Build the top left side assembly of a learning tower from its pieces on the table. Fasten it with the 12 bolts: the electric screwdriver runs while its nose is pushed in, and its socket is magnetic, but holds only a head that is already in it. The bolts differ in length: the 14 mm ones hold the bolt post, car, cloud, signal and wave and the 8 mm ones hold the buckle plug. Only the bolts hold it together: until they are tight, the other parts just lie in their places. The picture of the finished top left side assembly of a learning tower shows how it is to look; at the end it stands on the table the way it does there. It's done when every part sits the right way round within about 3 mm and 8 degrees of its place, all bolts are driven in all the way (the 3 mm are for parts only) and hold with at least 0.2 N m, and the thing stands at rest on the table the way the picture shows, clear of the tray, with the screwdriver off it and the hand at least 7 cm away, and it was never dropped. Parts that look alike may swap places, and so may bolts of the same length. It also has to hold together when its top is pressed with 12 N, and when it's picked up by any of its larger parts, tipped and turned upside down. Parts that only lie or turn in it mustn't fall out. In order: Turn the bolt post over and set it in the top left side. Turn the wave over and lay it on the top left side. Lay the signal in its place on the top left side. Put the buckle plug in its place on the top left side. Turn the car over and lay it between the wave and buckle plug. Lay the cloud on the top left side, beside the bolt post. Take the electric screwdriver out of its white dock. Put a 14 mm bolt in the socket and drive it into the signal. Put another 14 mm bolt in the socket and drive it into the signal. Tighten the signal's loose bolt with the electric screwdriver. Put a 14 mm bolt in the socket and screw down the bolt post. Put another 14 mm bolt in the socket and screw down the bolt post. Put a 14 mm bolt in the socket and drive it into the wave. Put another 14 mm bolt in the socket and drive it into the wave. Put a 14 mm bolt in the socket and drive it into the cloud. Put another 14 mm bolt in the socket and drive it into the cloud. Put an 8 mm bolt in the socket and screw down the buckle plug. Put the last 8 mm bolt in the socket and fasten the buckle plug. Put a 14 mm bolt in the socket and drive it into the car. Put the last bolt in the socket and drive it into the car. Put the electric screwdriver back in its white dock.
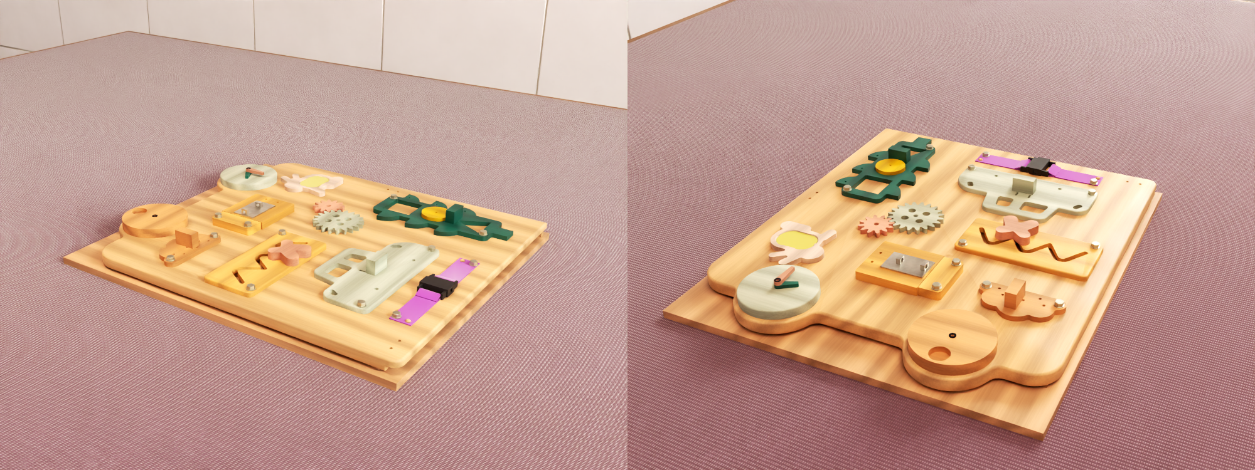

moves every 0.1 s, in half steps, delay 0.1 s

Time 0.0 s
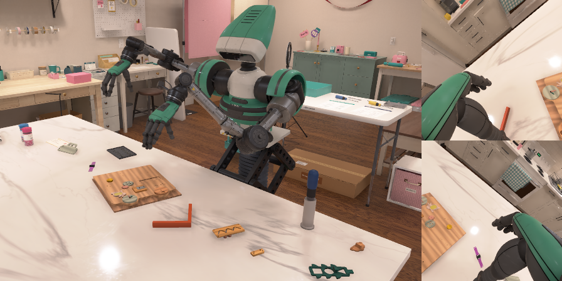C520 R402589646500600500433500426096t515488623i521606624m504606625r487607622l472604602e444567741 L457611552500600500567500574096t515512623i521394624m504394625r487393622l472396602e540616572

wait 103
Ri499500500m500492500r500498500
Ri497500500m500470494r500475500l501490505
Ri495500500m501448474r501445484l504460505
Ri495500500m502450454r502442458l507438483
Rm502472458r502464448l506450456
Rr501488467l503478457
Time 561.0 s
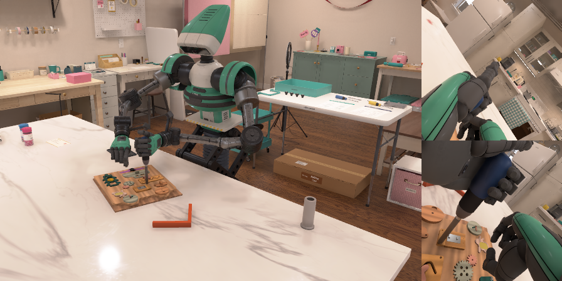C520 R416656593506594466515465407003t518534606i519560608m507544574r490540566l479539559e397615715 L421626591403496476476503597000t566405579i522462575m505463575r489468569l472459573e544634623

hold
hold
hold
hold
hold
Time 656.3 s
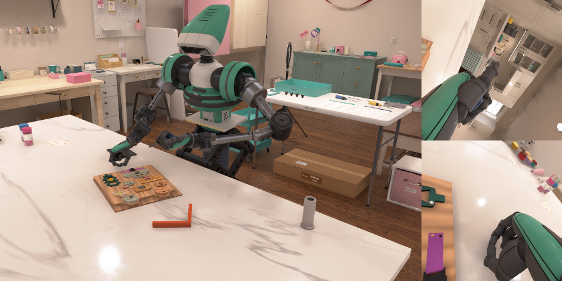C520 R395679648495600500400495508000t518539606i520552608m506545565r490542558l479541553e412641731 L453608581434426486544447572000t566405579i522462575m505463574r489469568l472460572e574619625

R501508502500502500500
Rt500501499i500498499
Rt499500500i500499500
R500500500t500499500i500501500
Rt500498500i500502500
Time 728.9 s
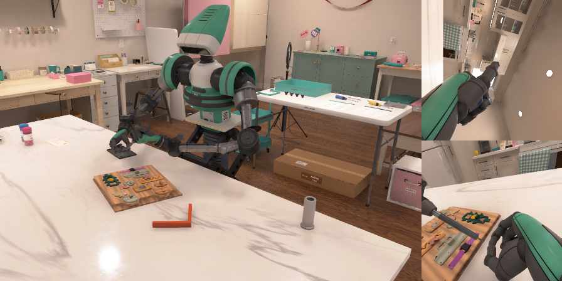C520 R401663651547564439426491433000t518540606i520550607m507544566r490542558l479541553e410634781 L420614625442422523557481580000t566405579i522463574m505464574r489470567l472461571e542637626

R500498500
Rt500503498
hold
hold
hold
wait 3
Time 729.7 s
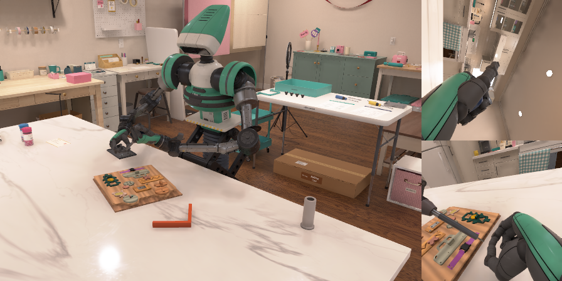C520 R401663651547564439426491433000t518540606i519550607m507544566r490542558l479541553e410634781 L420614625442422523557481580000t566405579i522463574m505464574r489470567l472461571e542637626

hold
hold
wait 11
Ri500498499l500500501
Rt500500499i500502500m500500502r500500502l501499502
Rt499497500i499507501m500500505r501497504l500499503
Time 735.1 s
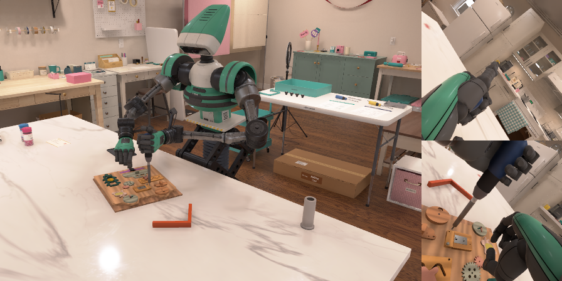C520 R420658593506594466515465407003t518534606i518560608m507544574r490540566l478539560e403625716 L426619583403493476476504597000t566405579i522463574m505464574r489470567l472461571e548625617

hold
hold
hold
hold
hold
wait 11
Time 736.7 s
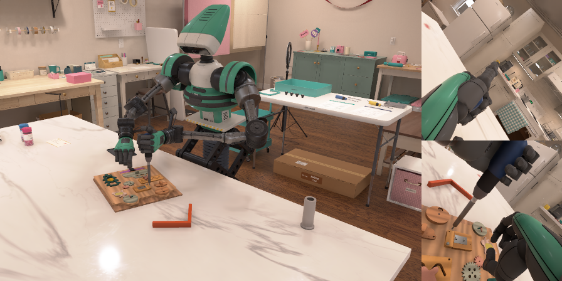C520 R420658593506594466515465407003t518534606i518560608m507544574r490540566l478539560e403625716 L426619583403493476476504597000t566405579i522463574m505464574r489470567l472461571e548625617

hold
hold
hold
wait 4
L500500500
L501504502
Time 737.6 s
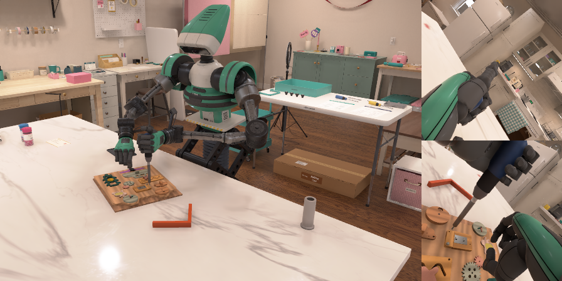C520 R420658593506594466515465407003t518534606i518560608m507544574r490540566l478539560e403625716 L426619583403493476476504597000t566405579i522463574m505464574r489470567l472461571e548625617

L502508504
L502510504
L501506502
L500502500
hold
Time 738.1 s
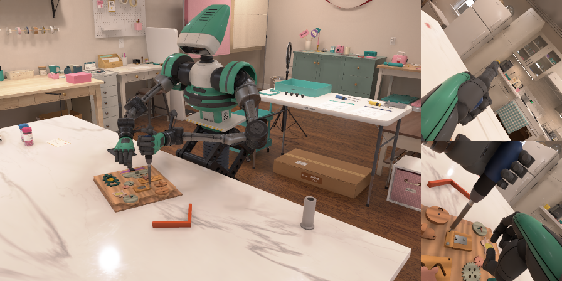C520 R420658593506594466515465407003t518534606i518560608m507544574r490540566l478539560e403625716 L426622584403493476476504597000t566405579i522463574m505464574r489470567l472461571e549626618

hold
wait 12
L503500501
hold
L501500502
L501502502
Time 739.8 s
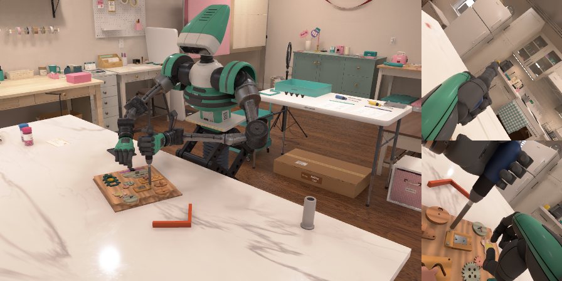C520 R420658593506594466515465407003t518534606i518560608m507544574r490540566l478539560e403625716 L426622584403493476476504597000t566405579i522463574m505464574r489470567l472461571e549626618

hold
hold
hold
L500500500
hold
hold
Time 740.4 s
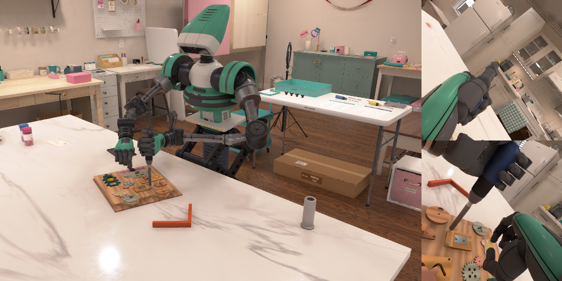C520 R420658593506594466515465407003t518534606i518560608m507544574r490540566l478539560e403625716 L426623584403493476476504597000t566405579i522463574m505464574r489470567l472461571e549626618

hold
L500500500
L500504500
L501508502
L501506502
L501504502
L501504502
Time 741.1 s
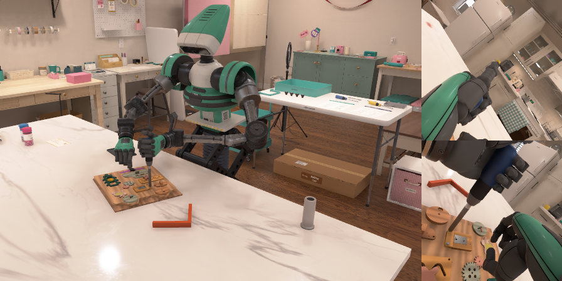C520 R420658593506594466515465407003t518534606i518560608m507544574r490540566l478539560e403625716 L426624584403493476476504597000t566405579i522463574m505464574r489470567l472461571e549627618

hold
hold
hold
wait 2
L500508500
L500510500
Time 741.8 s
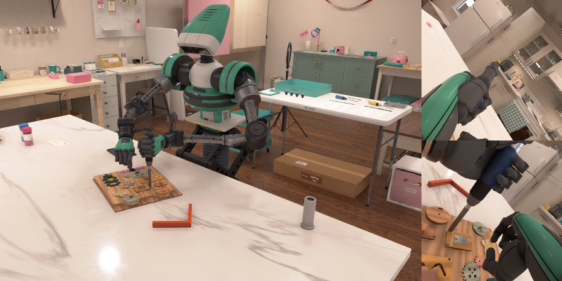C520 R420658593506594466515465407003t518534606i518560608m507544574r490540566l478539560e403625716 L426624584403493476476504597000t566405579i522463574m505464574r489470567l472461571e549627618

L500510500
L500510500
L500510500
L500512500
hold
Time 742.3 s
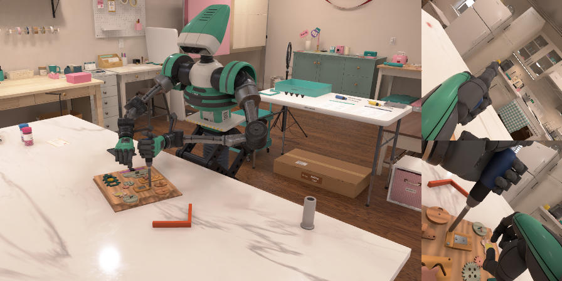C520 R420658594506594466515465407003t518534606i518560608m507544574r490540566l478539560e403625716 L426625584403494476476504597000t566405579i522463574m505464574r489470567l472461571e548627618

L499512498
hold
hold
hold
hold
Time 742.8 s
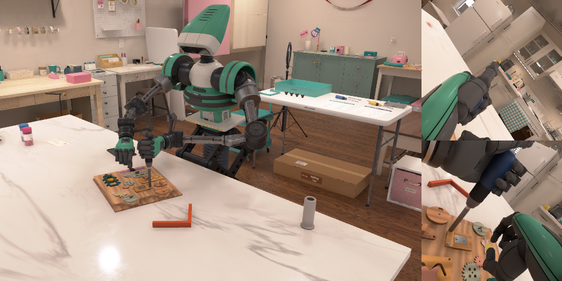C520 R420658594506594466515465407003t518534606i518560608m507544574r490540566l478539560e403625716 L425625584403494476476504597000t566405579i522463574m505464574r489470567l472461571e548627618

Le503536530
L502510499
L503512501
hold
hold
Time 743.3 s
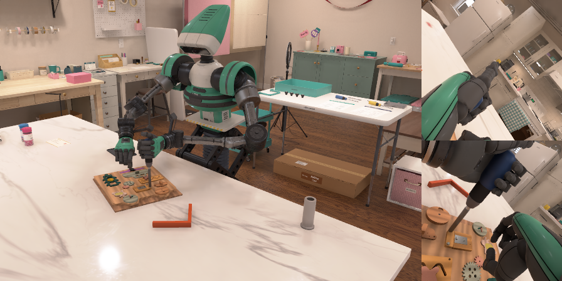C520 R420658594506594466515465407003t518534606i518560608m507544574r490540566l478539560e403625716 L425625584403494476476504597000t566405579i522463574m505464574r489470567l472461571e548631622

L502512499
hold
hold
L499512498
hold
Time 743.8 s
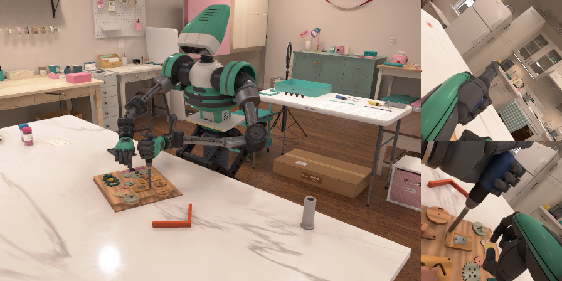C520 R420658594506594466515465407003t518534606i518560608m507544574r490540566l478539560e403625716 L426626584403494476476504597000t566405579i522463574m505464574r489470567l472461571e549631622

L502512499
L502512499
hold
hold
L502512499
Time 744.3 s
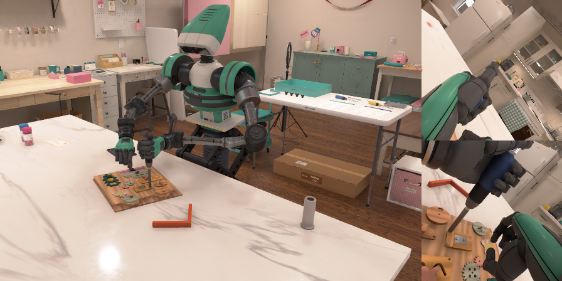C520 R420658594506594466515465407003t518534606i518560608m507544574r490540566l478539560e403625716 L425626584403494476476504597000t566405579i522463574m505464574r489470567l472461571e548631622

hold
hold
hold
L500514500
hold
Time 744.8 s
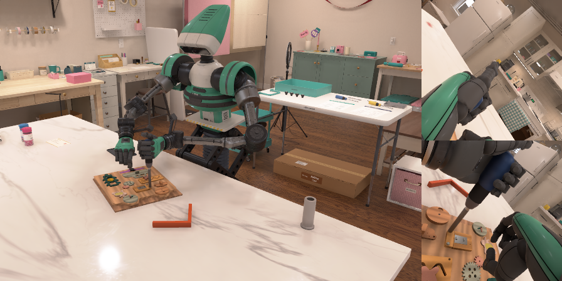C520 R420658594506594466515465407003t518534606i518560608m507544574r490540566l478539560e403625716 L426626584403494476476504597000t566405579i522463574m505464574r489470567l472461571e548631622

hold
hold
L501512497
hold
hold
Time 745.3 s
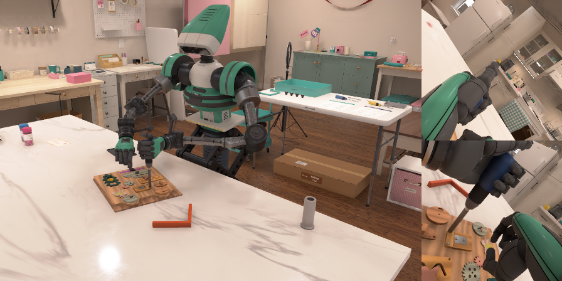C520 R420658594506594466515465407003t518534606i518560608m507544574r490540566l478539560e403625716 L425626584403494476476504597000t566405579i522463574m505464574r489470567l472461571e548632622

L502512499
hold
hold
hold
L502512499
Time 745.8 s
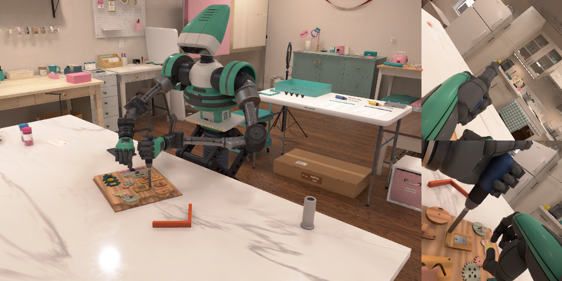C520 R420658594506594466515465407003t518534606i518560608m507544574r490540566l478539560e403625716 L425626584403494476476504597000t566405579i522463574m505464574r489470567l472461571e548632622

L502514499
hold
hold
Ll500500497
hold
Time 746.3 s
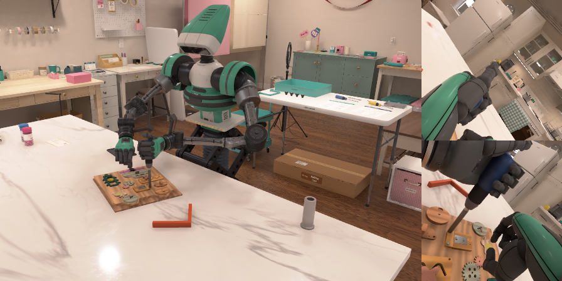C520 R420658594506594466515465407003t518534606i518560608m507544574r490540566l478539560e403625716 L426626584403494476476504597000t566405579i522463574m505464574r489470567l472461571e548632622

hold
hold
hold
hold
hold
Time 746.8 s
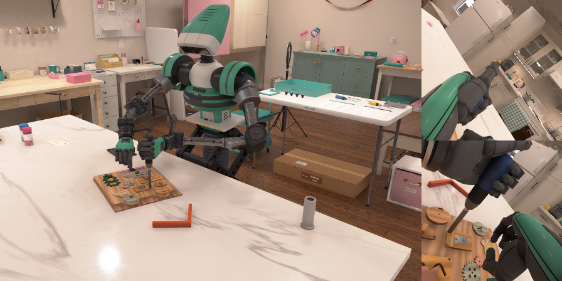C520 R420658594506594466515465407003t518534606i518560608m507544574r490540566l478539560e403625716 L426627584403494476476504597000t566405579i522463574m505464574r489470567l472461571e548632622

L500512500
hold
L500514500
hold
hold
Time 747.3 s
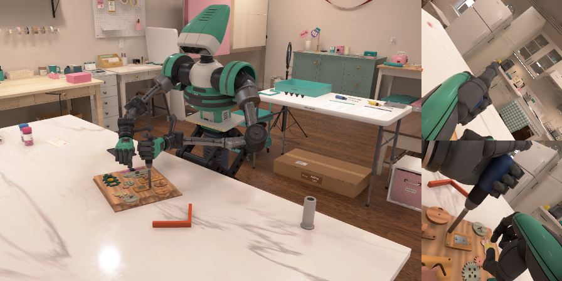C520 R420658594506594466515465407003t518534606i518560608m507544574r490540566l478539560e403625716 L425627584403494476476504597000t566405579i522463574m505464574r489470567l472461571e548632622

hold
hold
hold
hold
hold
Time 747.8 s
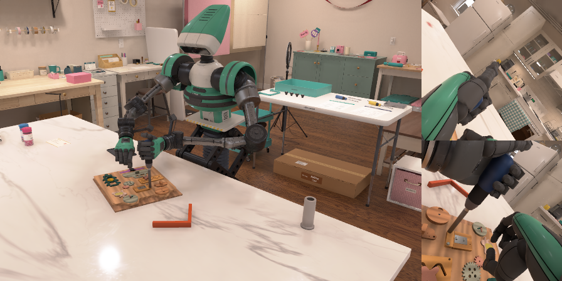C520 R420658594506594466515465407003t518534606i518560608m507544574r490540566l478539560e403625716 L425627584403494476476504597000t566405579i522463574m505464574r489470567l472461571e548632622

L504510498501498502500
L503506496501496502500
L503500496499494503500
L504494498499492503500
L504490498
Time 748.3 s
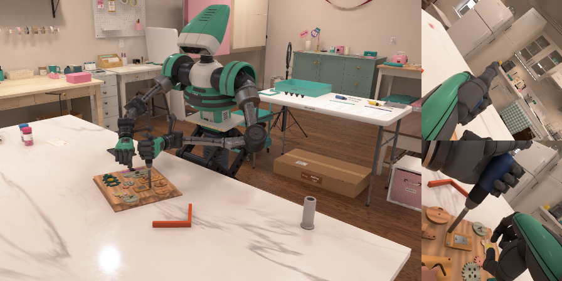C520 R420658594506594466515465407003t518534606i518560608m507544574r490540566l478539560e403625716 L426626584404494474474504596000t566405579i522463574m505464574r489470567l472461571e548632622

L502486499
L502486499
hold
hold
hold
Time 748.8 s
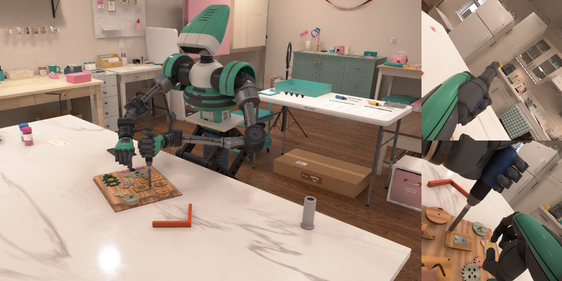C520 R420658593506594466515465407003t518534606i518560608m507544574r490540566l478539560e403625716 L426624583404493472471504596000t566405579i522463574m505464574r489470567l472461571e547632622

hold
L501492502
L499480503
L499472503
L500472500
L500476500
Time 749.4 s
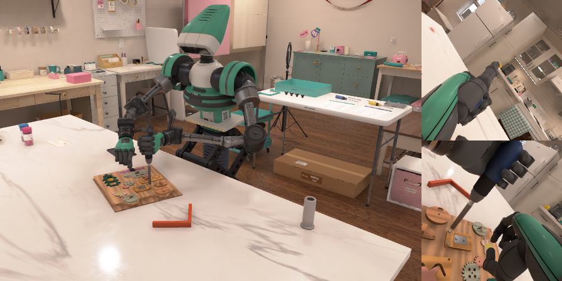C520 R420658593506594466515465407003t518534606i518560608m507544574r490540566l478539560e403625716 L426621583404493472471504596000t566405579i522463574m505464574r489470567l472461571e547632622

hold
hold
hold
hold
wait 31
Le499492494
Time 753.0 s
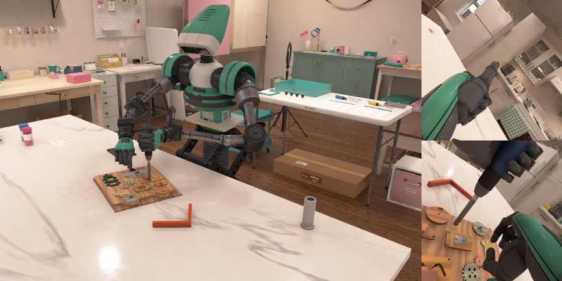C520 R420658593506594466515465407003t518534606i518560608m507544574r490540566l478539560e403625716 L426618583404493472471504596000t566405579i522463574m505464574r489470567l472461571e547631621

Le501480484
Le499470476
Le497466472
Le498470479
hold
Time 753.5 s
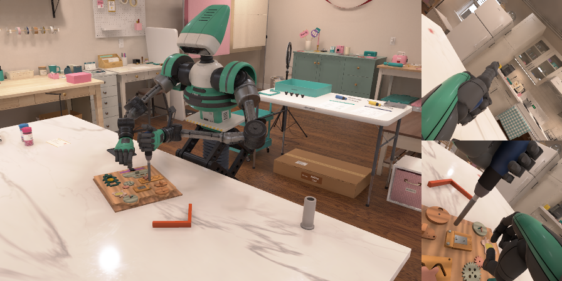C520 R420658593506594466515465407003t518534606i518560608m507544574r490540566l478539560e403625716 L426618583404493471471504596000t566405579i522463574m505464574r489470567l472461571e547624616

L502496499501500497500r500498494
hold
hold
hold
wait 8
R498500505 L501496502501500502500
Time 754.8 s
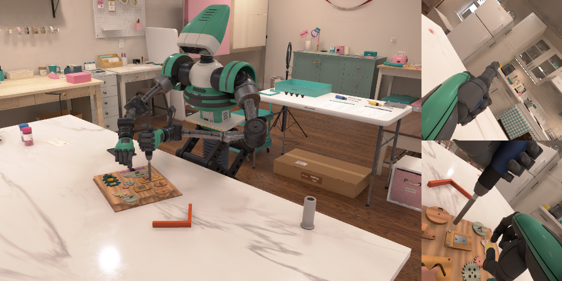C520 R420658593506594466515465407003t518534606i518560608m507544574r490540566l478539560e403625716 L426618583404493471471504596000t566405579i522463574m505464574r489470566l472461571e547624616

R495502516 L504492507504502504500
R487504533503498501500 L508486512510506511500
R478508560505496502500 L513476518517512521500
R469512582507496501500 L516470523523518529500
R466512593509496500500 L520474526526520534500
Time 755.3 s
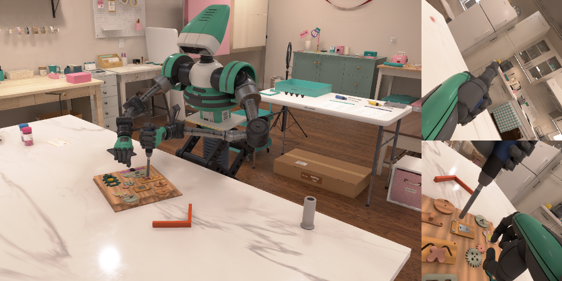C520 R415660605506595469517468407003t518534606i518560608m507544574r490540566l478539560e398626727 L428613587404481478480489597000t566405579i522463574m505464574r489470566l472461571e551623616

R463512596510494502500 L520476526527520536500e529496505
R463514596510494502500 L516482523529520535500
R463516596510494502500 L513490522529520535500
R464516598512494501500 L509496522528520538500
R464514598512496501500 L504500522528520538500
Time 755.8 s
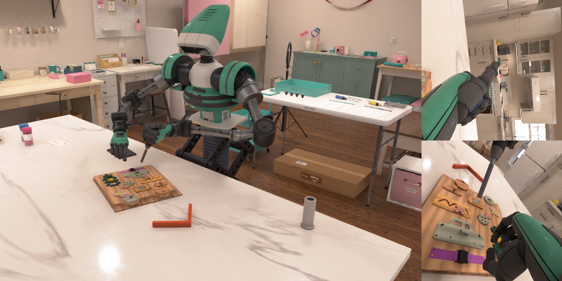C520 R406664629505597476521476405003t518534606i518560608m507544574r490540566l478539560e392624745 L432609593411456486504464593000t566405579i522463574m505464574r489471566l472461571e557624619

R466514597510496502500 L499506521529520535500e502520517
R466514597510494502500 L497512521529520535500
R464512598510494502500 L492516524527520536500
R462512599512494501500 L488516521525518532500
R464514598512494501500 L490512516519514524500e487522513
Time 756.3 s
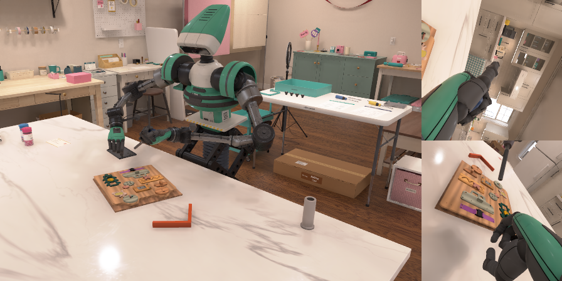C520 R396668655503599485526484405003t518534606i518560608m507544574r490540566l478539560e389615766 L432611599428431487535448578000t566405579i522463574m505464574r489471566l472461571e556631625

R465514596509494500500 L493510512512508514500
R466514593509496500500 L496504506507504505500
R468512585510496502500
R476508563507496501500 L502496499500500500500
R485506541504498500500
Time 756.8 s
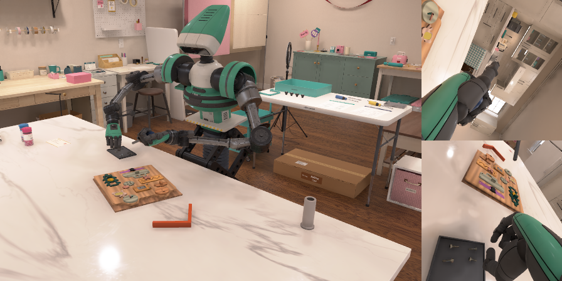C520 R386671680502600493530493405003t518534606i518560608m507544574r490540566l478539560e391603783 L431612601434426485545446572000t566405579i522463574m505464573r489471566l472461571e554635627

hold
R498500505
hold
hold
hold
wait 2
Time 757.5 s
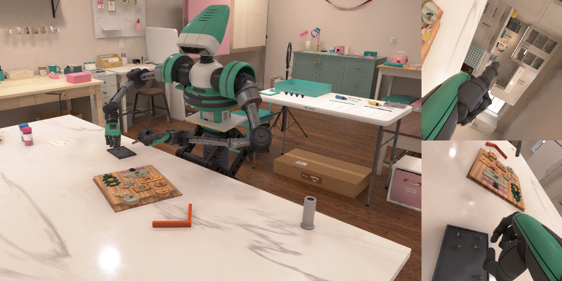C520 R385672683502600494530494405003t518534606i518560608m507544574r490540566l478539560e392600786 L431612601434426486544447572000t566405579i522463574m505464573r489471566l472461571e554635627

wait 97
R502502499
R504508500496502500500
R508514503492506497500
R512520505489508496500
R512524505489510496500
R508522503490508498500
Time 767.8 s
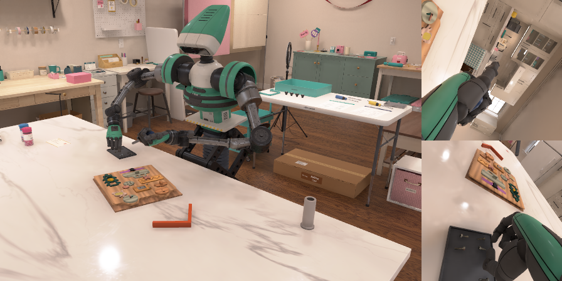C520 R387675684504599488526488404003t518534606i518560608m507544574r490540566l478539560e392600788 L431612601434426486544447572000t566405579i522463574m505464573r489471566l472461571e554635627

R505518502
R503514501498502501500
R502510499
R500508500
R500504500
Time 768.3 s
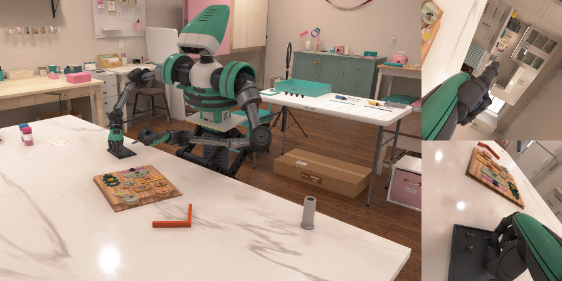C520 R388680684504599485523484404003t518534606i518560608m507544574r490540566l478539560e393601788 L431612601434426486544447572000t566405579i522463574m505464573r489471566l472461571e554635627

hold
hold
hold
hold
hold
R500502500
